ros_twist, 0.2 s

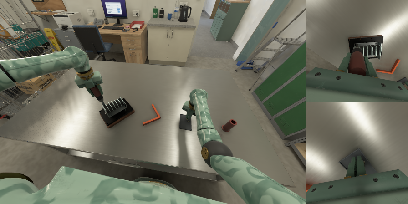R 547 -162 20, -1 1 -100, -43 -90 0, 5. L 491 401 210, 0 1 -100, 53 -85 -1, 37. Base. Head 10 50. Camera 137 13 626, 63 11 -77, 17 -98 0

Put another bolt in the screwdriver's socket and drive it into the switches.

right_twist: {linear: {x: -0.014, y: 0.026, z: 0.063}, angular: {x: -0.19, y: -0.17, z: 0.42}}
right_gripper: {position: 0.007}
left_twist: {linear: {x: -0.001, y: 0.002, z: 0.111}, angular: {x: 0.00, y: 0.00, z: 0.00}}
left_gripper: {position: 0.027}
cmd_vel: {linear: {x: 0.000, y: 0.000}, angular: {z: 0.00}}
head: {pan: 0.00, tilt: 0.00}
